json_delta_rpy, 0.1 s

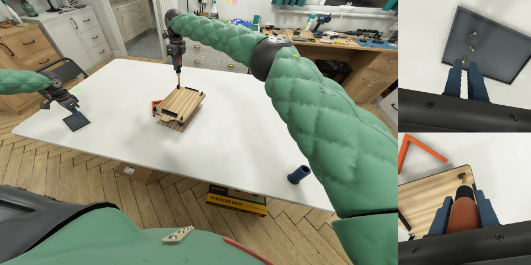R 896 339 224, 0 4 -100, 96 -26 -1, 34. L 546 819 48, -1 1 -100, 31 95 0, 11. Camera 138 29 603, 63 15 -76, 24 -97 0

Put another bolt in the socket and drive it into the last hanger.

{"right": {"grip": 0.00}}
